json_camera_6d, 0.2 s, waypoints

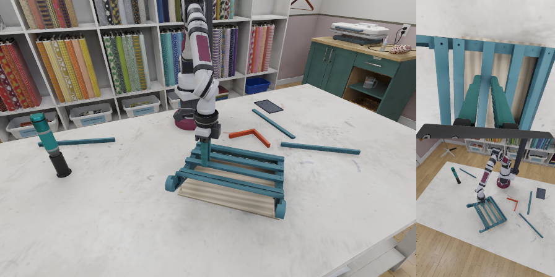R -7 70 710, -1 83 56, 29 -54 79, 18. Camera 564, 0 -83 -56
{"arm": {"position": [-0.007, 0.070, 0.710], "rotation": [-0.957, -0.169, 0.236, 0.291, -0.539, 0.791], "gripper": 0.018}}

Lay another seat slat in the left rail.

{"arm": {"position": [-0.007, 0.071, 0.711], "rotation": [-0.957, -0.166, 0.237, 0.290, -0.538, 0.792], "gripper": 0.000}}
